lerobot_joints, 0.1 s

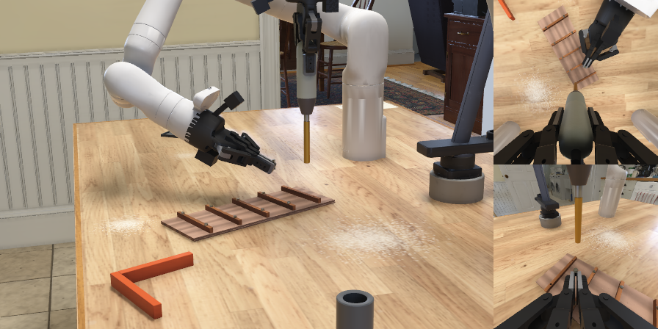R joints -2 66 -25 84 -21 80 143, 360 -77 79, -76 46 -45, 52 85 0, 2. L joints 50 18 -10 92 3 70 -55, 286 -27 272, 0 0 -100, -10 -99 0, 36. Camera 678 1230 450, -21 -94 -27, -97 22 -3
{"right_j1.pos": -2.5, "right_j2.pos": 66.0, "right_j3.pos": -25.2, "right_j4.pos": 83.6, "right_j5.pos": -20.7, "right_j6.pos": 80.3, "right_j7.pos": 142.6, "right_grip.pos": 2, "left_j1.pos": 49.8, "left_j2.pos": 17.9, "left_j3.pos": -10.3, "left_j4.pos": 92.1, "left_j5.pos": 3.3, "left_j6.pos": 70.2, "left_j7.pos": -54.8, "left_grip.pos": 42}

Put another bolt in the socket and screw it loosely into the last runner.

{"right_j1.pos": 0.0, "right_j2.pos": 66.0, "right_j3.pos": -25.2, "right_j4.pos": 87.3, "right_j5.pos": -22.2, "right_j6.pos": 76.8, "right_j7.pos": 144.1, "right_grip.pos": 0, "left_j1.pos": 50.9, "left_j2.pos": 17.7, "left_j3.pos": -9.4, "left_j4.pos": 91.9, "left_j5.pos": 3.0, "left_j6.pos": 70.5, "left_j7.pos": -60.3, "left_grip.pos": 30}
